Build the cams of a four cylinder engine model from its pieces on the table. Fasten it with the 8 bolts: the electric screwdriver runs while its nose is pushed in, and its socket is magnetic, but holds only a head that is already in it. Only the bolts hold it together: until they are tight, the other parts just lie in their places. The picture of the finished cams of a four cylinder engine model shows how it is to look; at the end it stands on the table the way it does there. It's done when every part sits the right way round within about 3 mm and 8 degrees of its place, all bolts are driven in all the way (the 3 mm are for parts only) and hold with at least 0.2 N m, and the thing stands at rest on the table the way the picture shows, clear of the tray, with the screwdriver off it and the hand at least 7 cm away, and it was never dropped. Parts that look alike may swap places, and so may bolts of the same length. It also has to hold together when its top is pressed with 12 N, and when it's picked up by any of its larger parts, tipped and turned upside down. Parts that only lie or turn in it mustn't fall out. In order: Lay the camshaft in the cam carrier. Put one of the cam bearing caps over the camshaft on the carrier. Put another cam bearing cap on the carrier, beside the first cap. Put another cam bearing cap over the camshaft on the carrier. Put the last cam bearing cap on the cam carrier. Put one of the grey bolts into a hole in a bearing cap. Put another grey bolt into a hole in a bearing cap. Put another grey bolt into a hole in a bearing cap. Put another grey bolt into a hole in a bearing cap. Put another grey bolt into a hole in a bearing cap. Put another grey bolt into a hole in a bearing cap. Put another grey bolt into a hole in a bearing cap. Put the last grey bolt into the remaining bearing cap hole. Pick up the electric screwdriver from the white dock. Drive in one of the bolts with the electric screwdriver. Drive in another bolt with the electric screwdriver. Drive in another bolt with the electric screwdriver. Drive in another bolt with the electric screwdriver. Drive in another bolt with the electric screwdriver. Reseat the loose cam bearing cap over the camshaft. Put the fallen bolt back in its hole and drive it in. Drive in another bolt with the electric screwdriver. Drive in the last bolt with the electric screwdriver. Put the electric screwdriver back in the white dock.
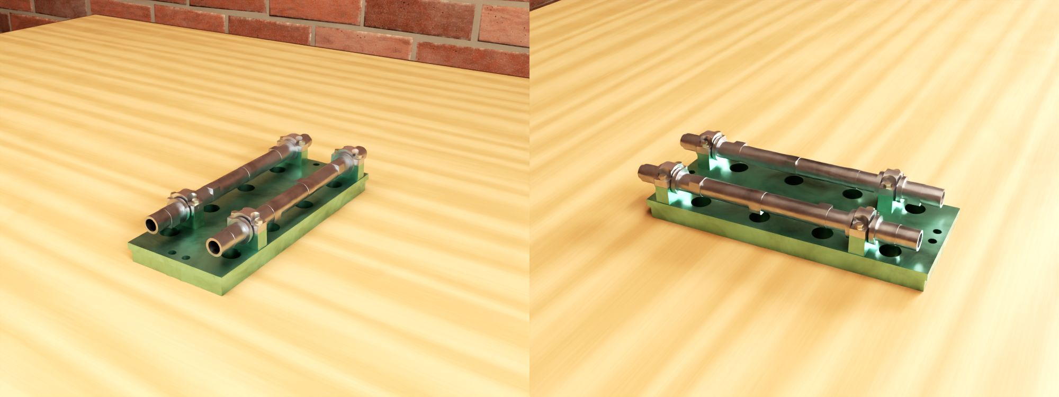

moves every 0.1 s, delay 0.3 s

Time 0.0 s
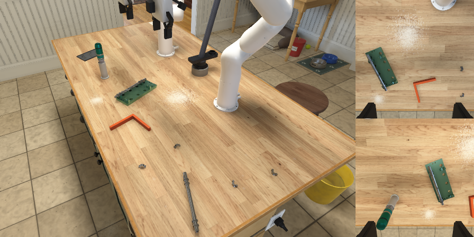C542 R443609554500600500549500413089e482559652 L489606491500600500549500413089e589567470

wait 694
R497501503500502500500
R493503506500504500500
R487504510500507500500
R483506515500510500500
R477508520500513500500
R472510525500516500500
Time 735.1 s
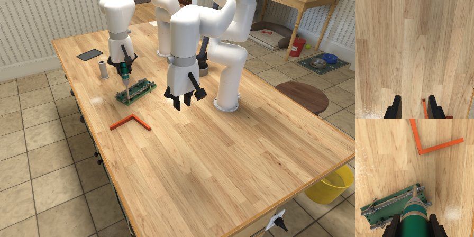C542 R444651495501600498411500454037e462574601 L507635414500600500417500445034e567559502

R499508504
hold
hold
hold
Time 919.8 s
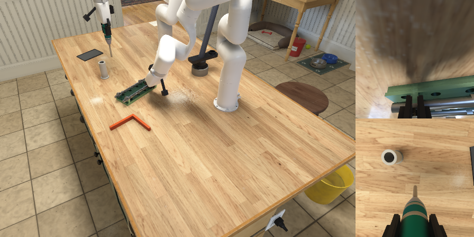C542 R406641586500600501444499583037e494559644 L470689523467583545419499442006e551560498

hold
hold
L500502500
hold
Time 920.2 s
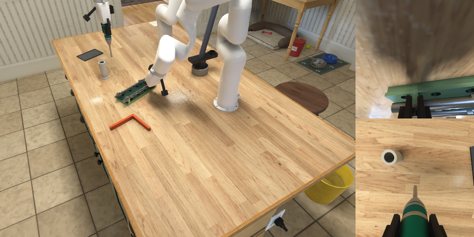C542 R406641586500600501444499583037e494559644 L470689523467583545418500442006e551560498

L500501500
hold
hold
L500501500
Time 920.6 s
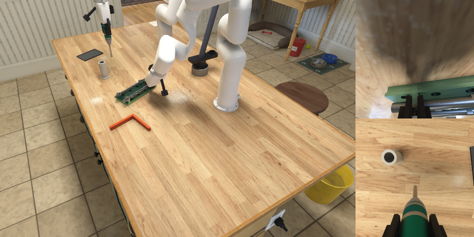C542 R406641586500600501444499583037e494559644 L470689523467583546418499442006e551560498

hold
hold
hold
hold
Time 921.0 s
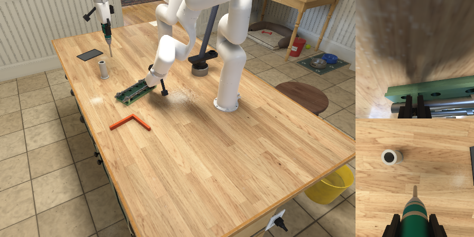C542 R406641586500600501444499583037e494559644 L470689523467583545418500442006e551560498

L500500500
L500499500500500499514
L500498500500500500509
hold
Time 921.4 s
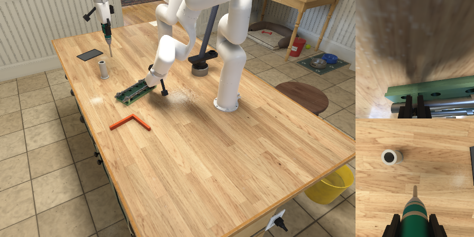C542 R406641586500600501444499583037e494559644 L470689523467583545418500442006e551560498

L500499500500500500500
hold
hold
hold
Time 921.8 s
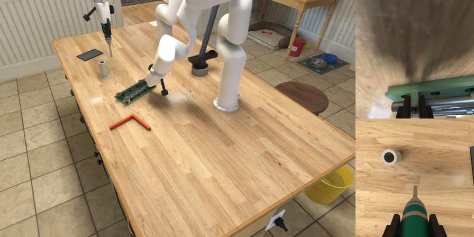C542 R406641586500600501444499583037e494559644 L470688523468583545418500442015e551560498

hold
hold
hold
hold
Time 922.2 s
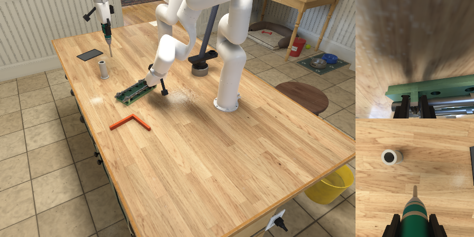C542 R406641586500600501444499583037e494559644 L470688523468583545418500442015e551560498

hold
hold
hold
hold
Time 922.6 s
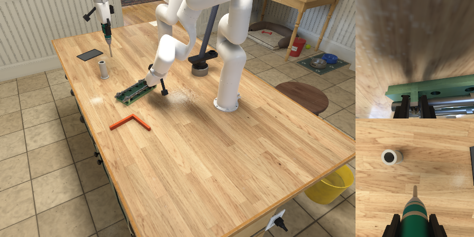C542 R406641586500600501444499583037e494559644 L470688523468583545418500442015e551560498

hold
hold
hold
hold
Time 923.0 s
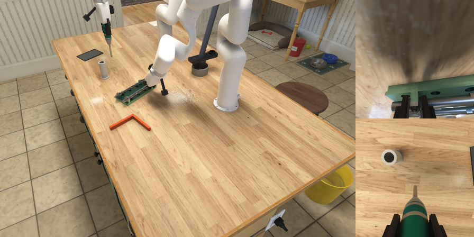C542 R406641586500600501444499583037e494559644 L470688523468583545418500442015e551560498

hold
hold
hold
hold
